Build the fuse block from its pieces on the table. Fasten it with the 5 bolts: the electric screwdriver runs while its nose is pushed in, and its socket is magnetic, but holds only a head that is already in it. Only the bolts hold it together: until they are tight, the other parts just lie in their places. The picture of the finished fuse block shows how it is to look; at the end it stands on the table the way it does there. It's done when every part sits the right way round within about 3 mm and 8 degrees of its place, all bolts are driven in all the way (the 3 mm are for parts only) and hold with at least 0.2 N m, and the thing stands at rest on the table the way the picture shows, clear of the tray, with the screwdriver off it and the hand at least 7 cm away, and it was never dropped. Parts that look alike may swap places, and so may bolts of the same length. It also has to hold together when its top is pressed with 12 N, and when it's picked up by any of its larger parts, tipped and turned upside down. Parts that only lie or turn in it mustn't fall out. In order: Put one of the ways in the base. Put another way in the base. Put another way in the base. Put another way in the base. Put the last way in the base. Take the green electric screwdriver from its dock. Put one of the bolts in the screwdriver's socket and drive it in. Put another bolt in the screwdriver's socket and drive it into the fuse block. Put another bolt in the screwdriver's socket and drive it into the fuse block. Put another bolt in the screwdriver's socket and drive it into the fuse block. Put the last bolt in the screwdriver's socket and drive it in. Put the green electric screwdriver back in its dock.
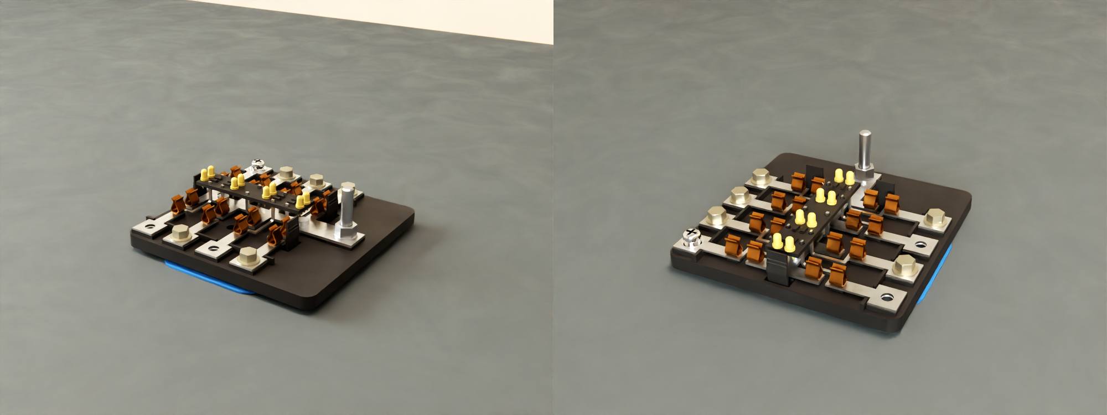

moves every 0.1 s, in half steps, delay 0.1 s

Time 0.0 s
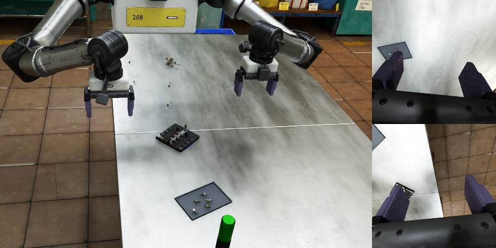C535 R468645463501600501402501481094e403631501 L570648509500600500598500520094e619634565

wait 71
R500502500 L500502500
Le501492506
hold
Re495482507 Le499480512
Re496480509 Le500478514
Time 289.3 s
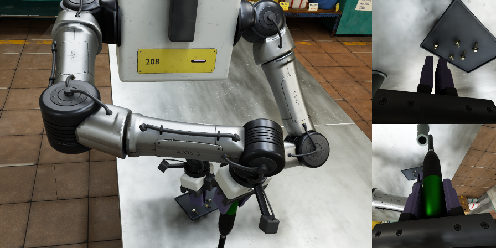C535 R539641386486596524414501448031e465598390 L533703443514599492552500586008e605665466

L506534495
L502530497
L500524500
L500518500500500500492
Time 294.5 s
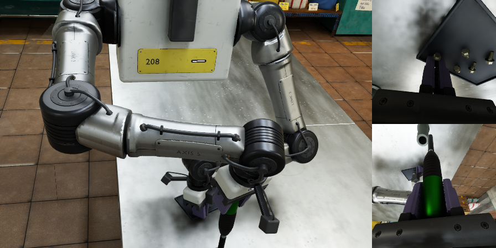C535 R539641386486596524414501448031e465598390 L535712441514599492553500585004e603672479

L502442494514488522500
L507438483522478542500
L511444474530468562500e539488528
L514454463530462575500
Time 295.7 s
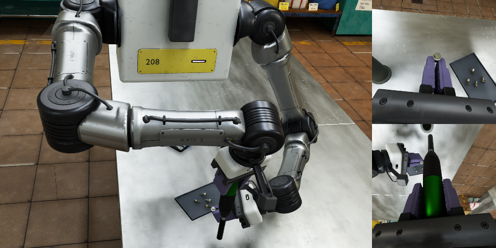C535 R539638399486596524414501448031e464597390 L541690422411546497496500600004e610673499

R503480593 L503498492500496507500
R502492584502498501500
R502504570
R503514544
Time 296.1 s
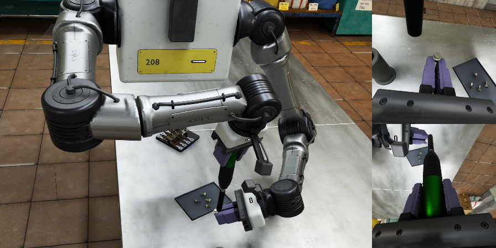C535 R540636418486596524415500448031e467597390 L542690420409541494494500600004e609674500

R502518518
R500514503
R500506500
hold
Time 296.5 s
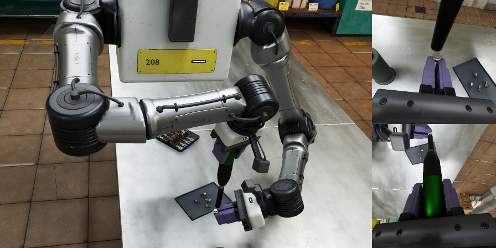C535 R540639421486596524415500448031e467599391 L541690420409541494494500600004e609674500

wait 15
R499502502
R495510507
R495516507
R498518503
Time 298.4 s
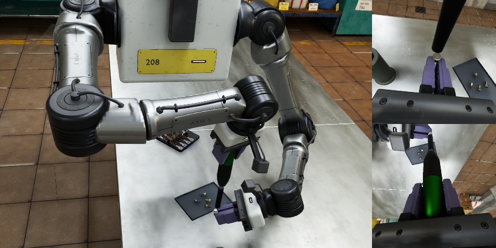C535 R539640421486596524415500448031e467601391 L541690420409541494494500600004e609674500

R500514500
L500498500
hold
hold
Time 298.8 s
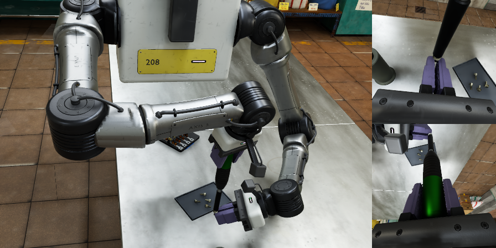C535 R539643422486596524415500448031e467602391 L541690420409541494494500600004e609674500

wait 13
R500500500
R500500503
R500502503
R500504500
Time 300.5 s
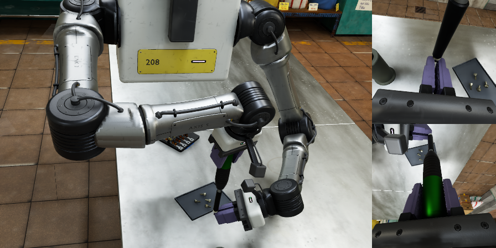C535 R539643422486596524415500448031e467602391 L541689420409541494494500600004e609674500

R500506500
R500506500
R500508500
R500508500
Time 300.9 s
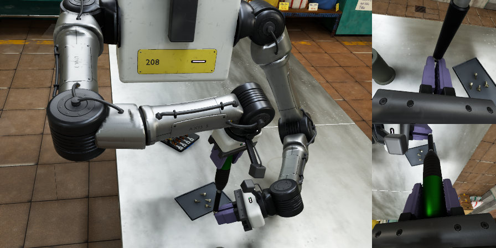C535 R539644422486596524415500448031e467603391 L541690420409542494494499600004e609674500

L501496498
hold
hold
R500506500
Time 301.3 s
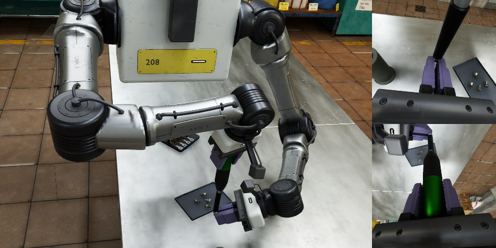C535 R539644422486596524415500448031e467603391 L541690420409542495494499600004e609674500

hold
hold
hold
hold
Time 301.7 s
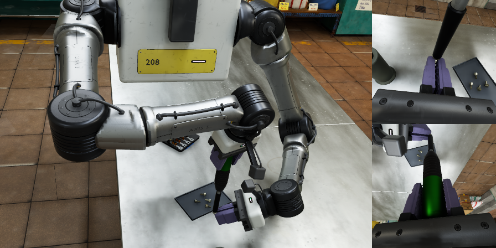C535 R539645422485596524415500448031e467603391 L542690420409542495494500600004e609674500

Re498534506
hold
hold
hold
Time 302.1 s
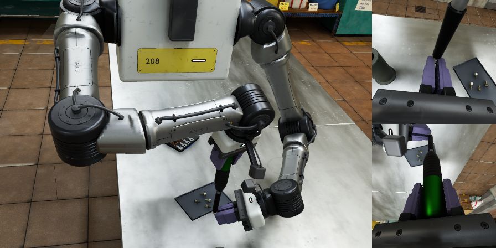C535 R539644422485596523415499448031e467606392 L542690420409542495494500600004e608673500

hold
R500502500500500497500
hold
hold
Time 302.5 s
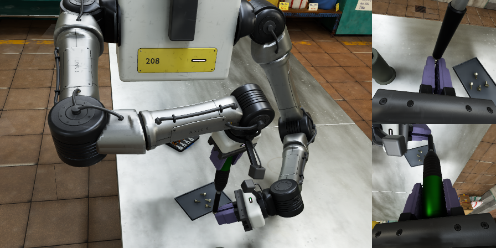C535 R539645422485596523415500448031e467607392 L542690420409542494494500600004e608673500

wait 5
R503496500
R503486500
R504480498
R503476495
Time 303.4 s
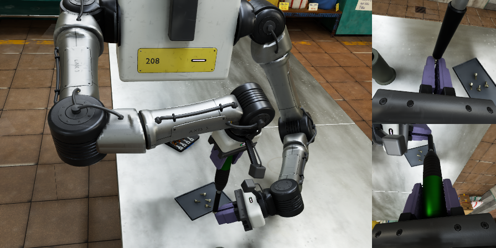C535 R539644422486596523415500448031e467606392 L541689420409541494494500600004e608673500

R503476492
R506478492 L500502500
R503486495 L500502500
hold
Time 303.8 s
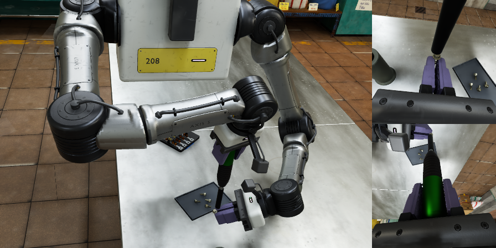C535 R540639421486596523415500448031e468604391 L541689420409541494494500600004e608673500

hold
hold
Re502512501
hold
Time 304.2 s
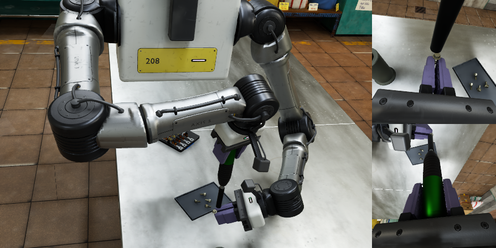C535 R540639421486596523415500448031e468603391 L541690420409541494494500600004e608673500

hold
hold
R501498498
hold
hold
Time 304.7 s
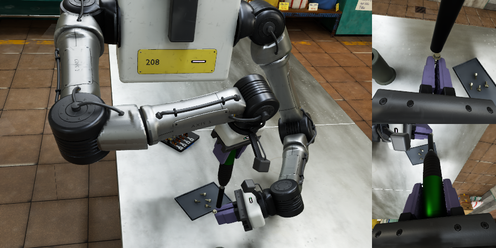C535 R540639421486596523415500448031e468605392 L541690420409541494494500600004e609674500

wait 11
L500500500500500503500
L498500499500500507500
L497500500499500512500
L496502499498500516500
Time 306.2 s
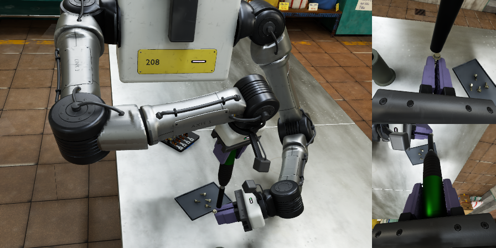C535 R540639421486596523415500448031e468605392 L541690420408538494494500600004e608674500

L496502499498500520500
L494500498499500522500
L496500499500500517500
L497500500499500512500
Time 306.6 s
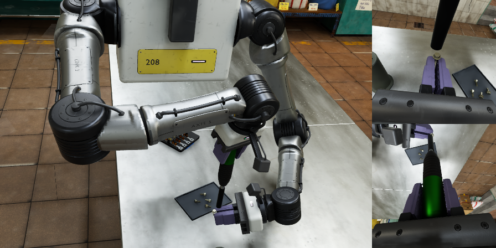C535 R540639421486596523415500448031e468605392 L540690420403525494494499600004e605676502

hold
hold
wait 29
R499500502
R494508505
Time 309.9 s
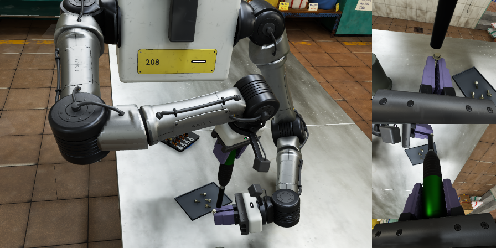C535 R540639421486596523415500448031e468605392 L540690420403522494494500600004e603676502

R489516509
R490520508
R496518502
R500510500
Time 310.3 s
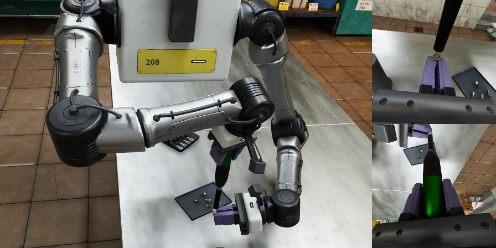C535 R538642422486596523415500448031e466607392 L540690420403522494494500600004e603676502

hold
hold
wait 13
R500500500
R500502500
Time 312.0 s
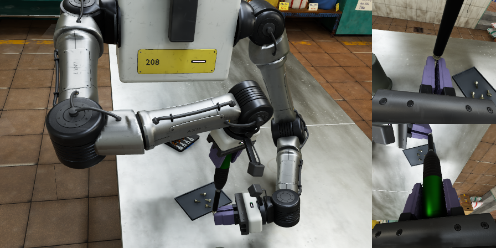C535 R538643422486596523415500448031e466608392 L540690420403522494494500600004e603676502

R500504500
R501504498
R501504498
R500506500
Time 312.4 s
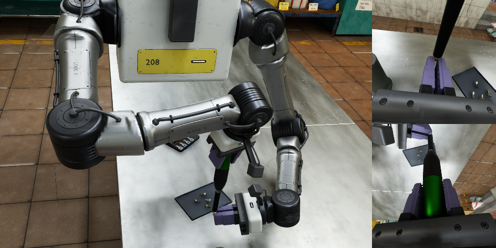C535 R539644422486596523415500448031e466608392 L540690420403522494494500600004e603676502

R500508500
R500508500
hold
R500506500
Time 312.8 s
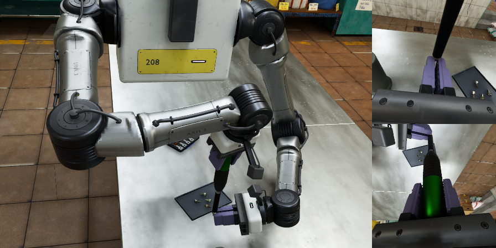C535 R539645422486596524415500448031e466609392 L540690420403522494494500600004e603676502

hold
hold
hold
hold
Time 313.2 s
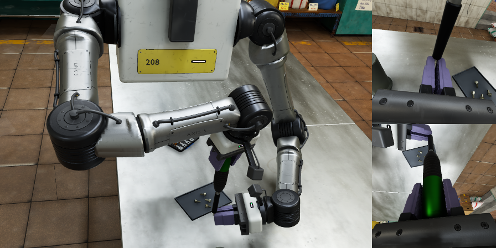C535 R538645422486596523415500448031e466609392 L540690420403522494494500600004e603676502

hold
hold
Re501526506
hold
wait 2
